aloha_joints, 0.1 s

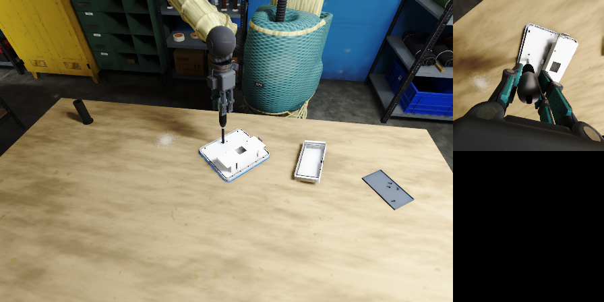R joints 139 20 62 106 -48 -73 -92, 615 59 209, 1 1 -100, 34 94 1, 32. Torso joints 392. Base. Camera 1209 475 750, -57 -38 -73, -55 83 -1
[2.421, 0.349, 1.090, 1.847, -0.830, -1.282, -1.603, 0.29, 0.392, 0.000, 0.000, 0.000]

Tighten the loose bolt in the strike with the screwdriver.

[2.417, 0.351, 1.088, 1.855, -0.835, -1.275, -1.607, 0.00, 0.392, 0.000, 0.000, 0.000]
